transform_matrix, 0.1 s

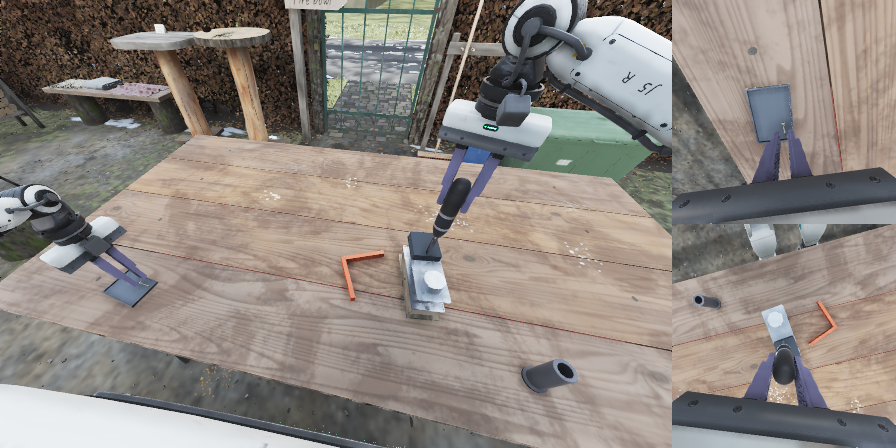R 512 -161 292, 0 0 -100, 42 91 0, 33. L 368 588 41, -4 -20 -98, 98 -18 0, 14. Base. Head 9 47. Camera 148 13 584, 67 11 -73, 16 -99 0
right matrix: -0.906 0.422 -0.004 0.512 0.422 0.906 0.000 -0.161 0.004 -0.002 -1.000 0.292; gripper: 0.033
left matrix: 0.180 0.983 -0.040 0.368 0.962 -0.184 -0.200 0.588 -0.204 -0.002 -0.979 0.041; gripper: 0.014
base: 0.000 0.000 0.000
head: 0.157 0.822

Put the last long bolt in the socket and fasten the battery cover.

right matrix: -0.906 0.423 -0.006 0.512 0.423 0.906 0.004 -0.161 0.007 0.001 -1.000 0.287; gripper: 0.000
left matrix: 0.180 0.983 -0.041 0.368 0.962 -0.184 -0.200 0.587 -0.204 -0.003 -0.979 0.040
base: 0.000 0.000 -0.001
head: 0.156 0.821
